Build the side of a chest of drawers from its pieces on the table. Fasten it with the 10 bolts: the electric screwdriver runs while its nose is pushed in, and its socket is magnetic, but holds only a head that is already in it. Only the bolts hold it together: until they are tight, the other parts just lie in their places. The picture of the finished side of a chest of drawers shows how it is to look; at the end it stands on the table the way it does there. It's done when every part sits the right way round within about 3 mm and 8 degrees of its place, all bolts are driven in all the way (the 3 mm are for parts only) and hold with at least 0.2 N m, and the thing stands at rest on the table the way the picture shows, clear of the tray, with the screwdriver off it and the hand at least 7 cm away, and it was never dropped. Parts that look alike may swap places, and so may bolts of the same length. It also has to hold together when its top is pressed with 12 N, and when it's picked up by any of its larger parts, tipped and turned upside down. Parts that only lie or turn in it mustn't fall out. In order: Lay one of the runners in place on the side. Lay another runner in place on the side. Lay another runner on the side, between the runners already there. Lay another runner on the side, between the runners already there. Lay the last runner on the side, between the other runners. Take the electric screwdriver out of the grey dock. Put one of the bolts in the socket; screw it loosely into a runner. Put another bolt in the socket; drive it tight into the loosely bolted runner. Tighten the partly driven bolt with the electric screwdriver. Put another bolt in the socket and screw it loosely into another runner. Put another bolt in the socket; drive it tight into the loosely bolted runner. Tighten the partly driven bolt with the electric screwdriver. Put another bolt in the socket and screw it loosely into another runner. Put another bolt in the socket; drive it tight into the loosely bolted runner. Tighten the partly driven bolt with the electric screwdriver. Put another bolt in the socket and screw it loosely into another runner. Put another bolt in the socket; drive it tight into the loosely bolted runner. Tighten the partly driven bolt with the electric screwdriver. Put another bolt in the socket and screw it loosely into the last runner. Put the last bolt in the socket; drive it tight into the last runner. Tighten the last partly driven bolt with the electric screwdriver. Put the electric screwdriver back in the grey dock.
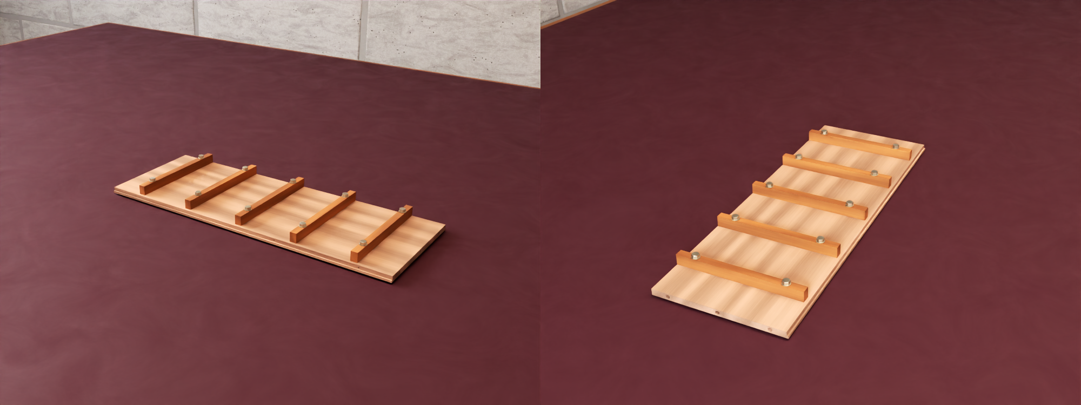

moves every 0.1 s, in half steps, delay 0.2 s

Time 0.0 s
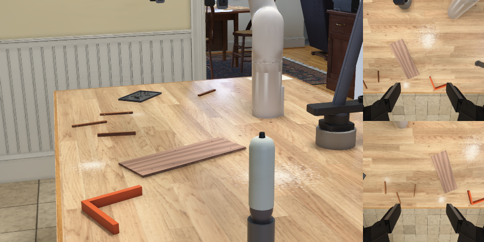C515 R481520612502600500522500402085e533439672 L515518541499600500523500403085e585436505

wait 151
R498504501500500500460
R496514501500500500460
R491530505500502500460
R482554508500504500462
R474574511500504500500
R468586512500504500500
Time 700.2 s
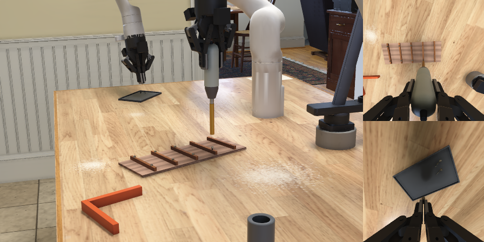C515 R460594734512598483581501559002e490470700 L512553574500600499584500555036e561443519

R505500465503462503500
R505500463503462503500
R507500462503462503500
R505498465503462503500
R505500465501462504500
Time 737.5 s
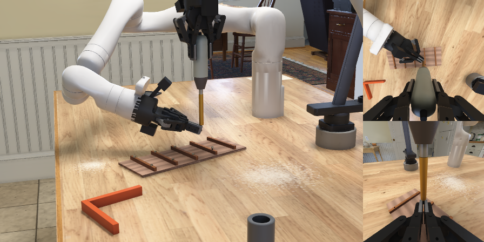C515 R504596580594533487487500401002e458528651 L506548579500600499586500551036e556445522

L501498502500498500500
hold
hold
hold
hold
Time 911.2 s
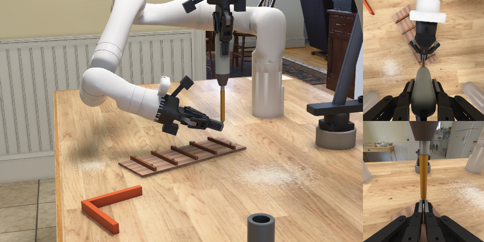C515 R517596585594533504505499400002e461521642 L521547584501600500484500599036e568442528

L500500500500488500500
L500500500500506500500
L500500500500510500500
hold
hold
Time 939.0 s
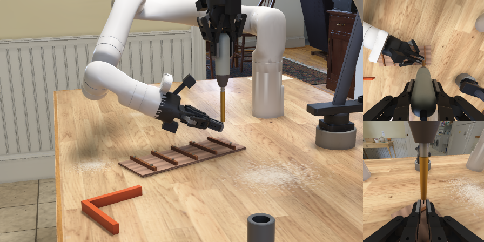C515 R517596585592538504505500400010e461518643 L520548585500600500584500555036e563443523

R485512499499500515500
R489514499499500523500
R494516502499500530500
R498518501498500532500 L498500507
R498520501498500532500 L496502514
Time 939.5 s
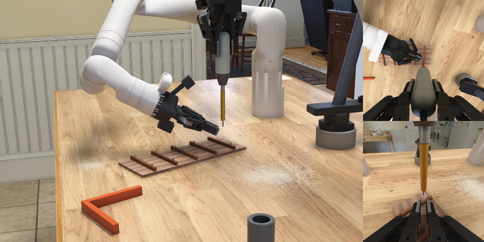C515 R514599585588547504505500400010e463513643 L520547585501600500584500555036e563443523

R500522500499500523500 L490506526
R500522500500500513500 L484510535
R500518500500500506500 L481512544
R499512498 L481514546
R500510500 L484518535
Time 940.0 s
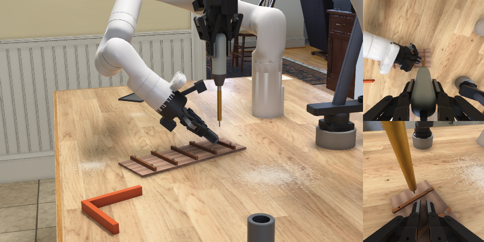C515 R514604585575566504505500400010e467501642 L518549590501600499583500555036e559445527

R500508500 L488524521
R500508500 L490524509
R501510502 L495522504
L499516498
L499508498
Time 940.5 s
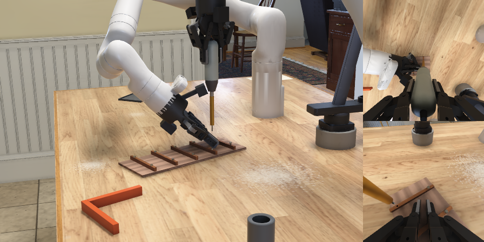C515 R514606585574567504505500400010e467502642 L514554598501600499584500555036e553449534

L498502501
L500500500
hold
hold
hold
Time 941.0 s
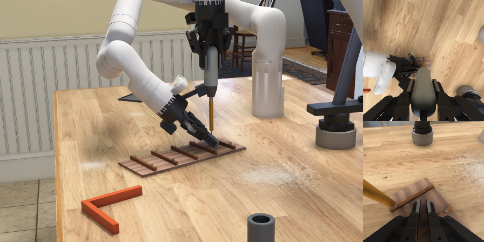C515 R514606585575567503505500400010e467502642 L513557598500600500584500555036e552450535

hold
hold
hold
hold
hold
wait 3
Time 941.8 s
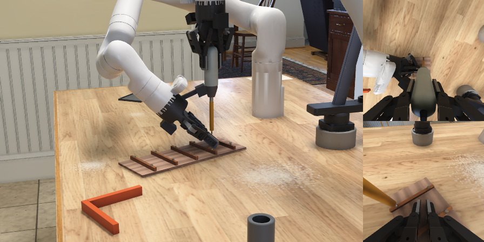C515 R514606585575567503505500400010e467502642 L514557598500600500584500555036e552450534

hold
hold
hold
hold
hold
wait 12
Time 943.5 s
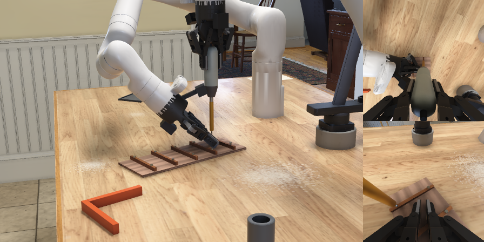C515 R514606585575567503505500400010e467502642 L514557598500600500584500555036e552450534

hold
hold
hold
hold
hold
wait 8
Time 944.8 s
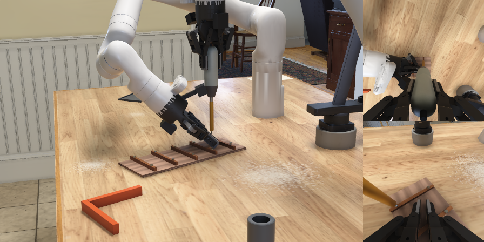C515 R514606585575567503505500400010e467502642 L514557598500600500584500555036e552450534

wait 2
L500500500
hold
L500502500
hold
L502500499
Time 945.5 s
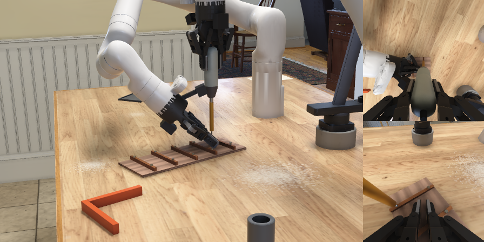C515 R514606585575567503505500400010e467502642 L514558598500600500584500555036e552450535

hold
L500500500
L498502501
L500502500
L500502500
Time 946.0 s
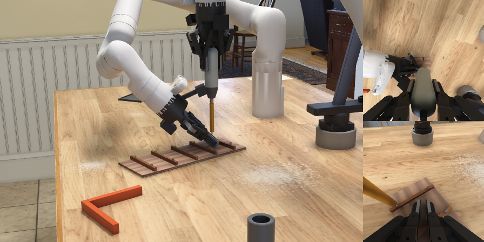C515 R514606585575567503505500400010e467502642 L514558598500600500584500555036e552450535

hold
hold
hold
hold
hold
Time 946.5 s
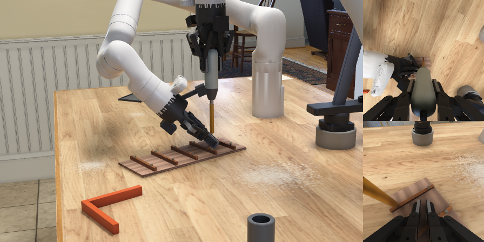C515 R514606585575567503505500400010e467502642 L514559598500600500584500555036e551450535

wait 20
L500500500
L500502500
L500504500
L500504500
L500502500
hold
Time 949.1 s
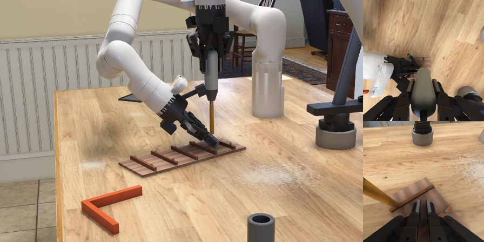C515 R514606585575567503505500400010e467502642 L514560598500600500584500555036e551450535

L499500498
L501500497
L502500499
L503500501
L501500504
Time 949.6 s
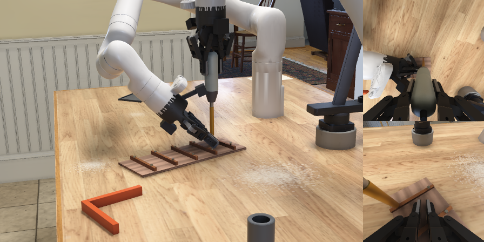C515 R514606585575567503505500400010e467502642 L514561598500600500584500555036e551451535

L499500503
L496500499
L496500495
hold
L504498499
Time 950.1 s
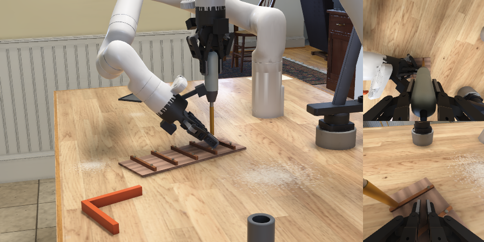C515 R514606585575567503505500400010e467502642 L513561598501600500584500555036e551451535

L504498501
L505498503
L501500504
L498500501
hold
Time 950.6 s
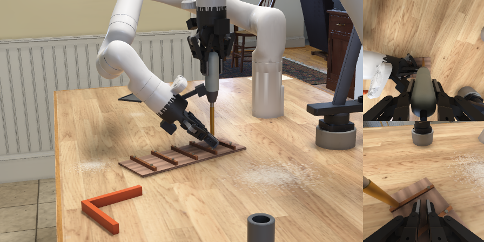C515 R514606585575567503505500400010e467502642 L514561598500600500584500555036e551450535

hold
hold
hold
hold
hold
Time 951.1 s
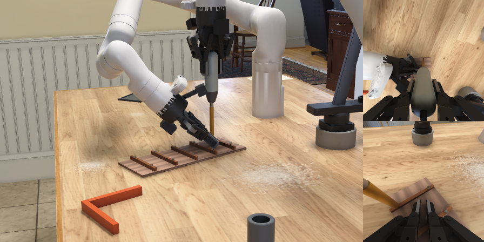C515 R514606585575567503505500400010e467502642 L514561598500600500584500555036e551450535

hold
hold
hold
hold
hold
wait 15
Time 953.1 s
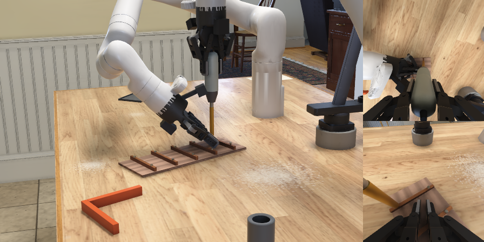C515 R514606585575567503505500400010e467502642 L514561598500600500584500555036e551450535

hold
L500500500
L500504500
L501508497
hold
L501508497
L501510497
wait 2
L501510497
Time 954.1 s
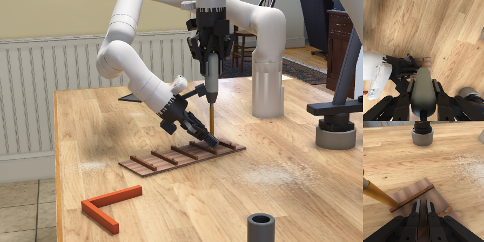C515 R514606585575567503505500400010e467502642 L514561598500600500584500555036e551450535

hold
hold
L503510497
L503512497
hold
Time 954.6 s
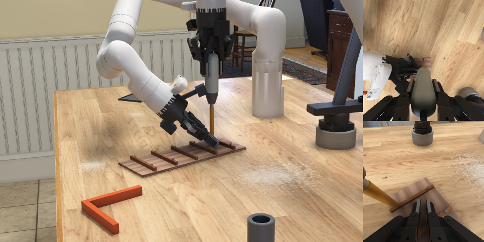C515 R514606585575567503505500400010e467502642 L514562598500600500584500555036e551450535

hold
hold
hold
L501512497
hold
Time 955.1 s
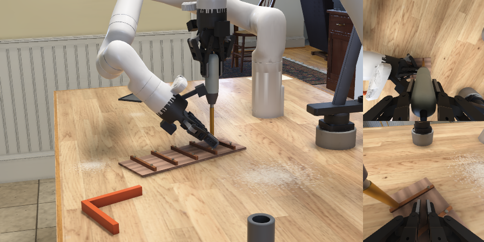C515 R514606585575567503505500400010e467502642 L514562598500600500584500555036e551450535

hold
hold
hold
L501512497
hold
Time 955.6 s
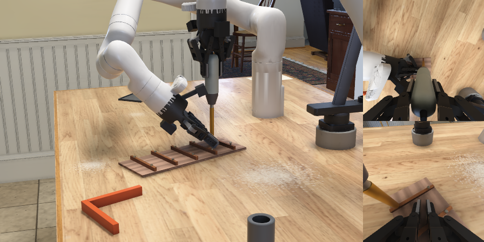C515 R514606585575567503505500400010e467502642 L514562598500600500584500555036e551450535

hold
hold
L503512497
hold
hold
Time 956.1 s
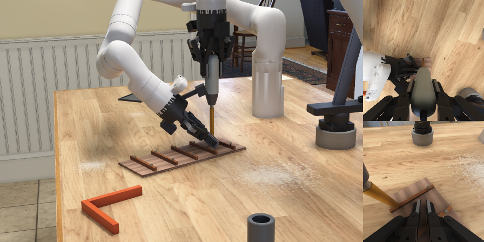C515 R514606585575567503505500400010e467502642 L514562598500600500584500555036e551450535

L501512497
hold
hold
hold
hold
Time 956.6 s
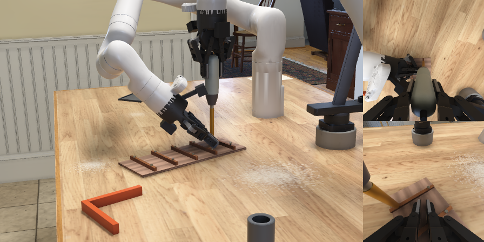C515 R514606585575567503505500400010e467502642 L514563598500600500584500555036e551450535

L501512497
hold
hold
L501512497
hold
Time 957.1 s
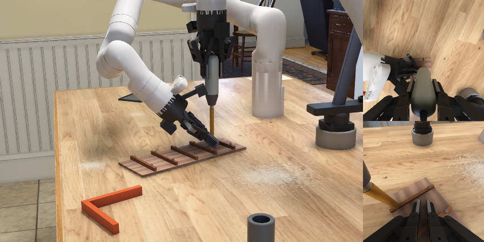C515 R514606585575567503505500400010e467502642 L514563598500600500584500555036e551451535

hold
L503512497
hold
hold
L501512497
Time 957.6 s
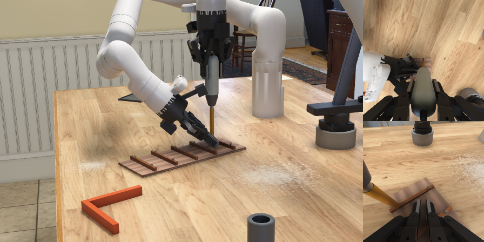C515 R514606585575567503505500400010e467502642 L514563598500600500584500555036e551451535

hold
hold
hold
L503512497
hold
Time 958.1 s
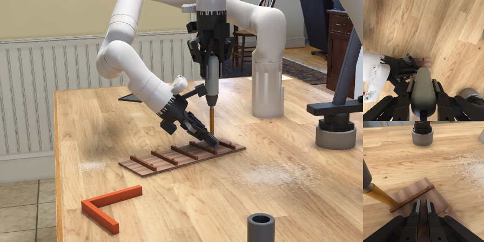C515 R514606585575567503505500400010e467502642 L514563598500600500584500555036e551451535

L501512497
L501512497
hold
hold
hold
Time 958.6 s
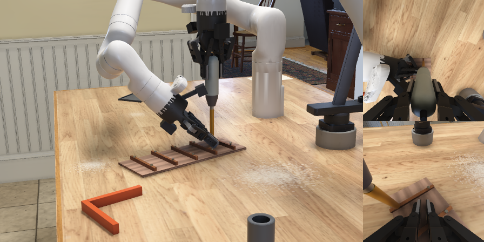C515 R514606585575567503505500400010e467502642 L514563598500600500583500555036e551451535

hold
hold
hold
hold
hold
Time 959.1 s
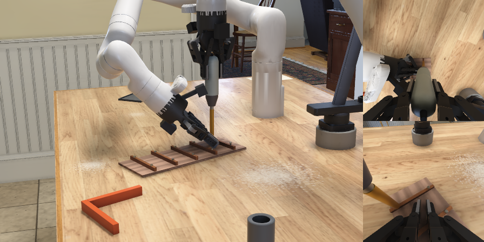C515 R514606585575567503505500400010e467502642 L514563598500600500583500555036e551451535

Le503502510
hold
hold
hold
hold
hold
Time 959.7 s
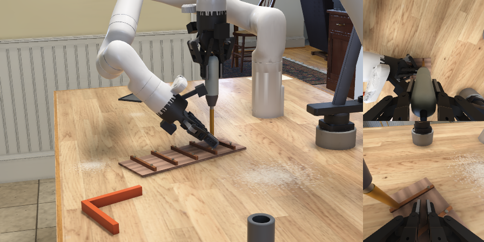C515 R514606585575567503505500400010e467502642 L514563598500600500584500555036e552450536

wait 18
L501510497
L499504498
L500496500
L500490500
L500484500
L500476500
L498472501
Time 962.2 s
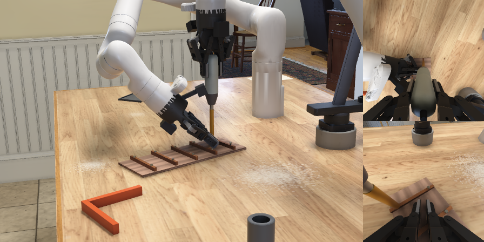C515 R514606585575567503505500400010e467502642 L514562598500600500584500555036e552450536

L500484500
L506490494
L516492484
L524492477
L531496473
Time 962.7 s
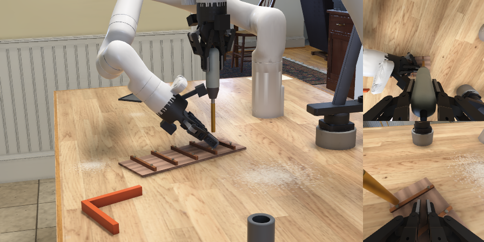C515 R514606585575567503505500400010e467502642 L514558597501600499584500555036e553449535

L532498469
L528500464
L522500463
L514500466
L509500470
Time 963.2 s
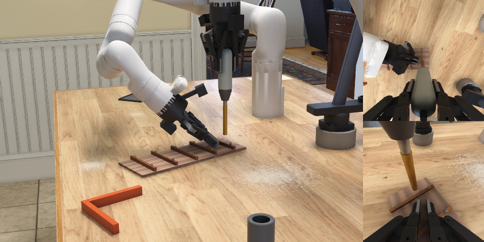C515 R514606585575567503505500400010e467502642 L522558588500600500584500555036e560445529

L506502479
L505504488
L502504493
L499502496
hold
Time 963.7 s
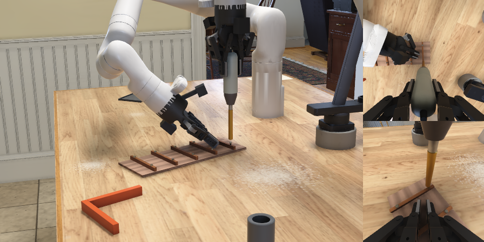C515 R514606585575567503505500400010e467502642 L525559583501600500584500555036e563443525

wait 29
L502498499
L502500499
hold
L500502500
hold
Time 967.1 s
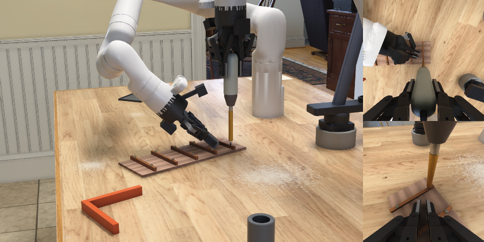C515 R514606585575567503505500400010e467502642 L525560582500600500584500555036e563443524

L500502500
L500502500
hold
L500502500
hold
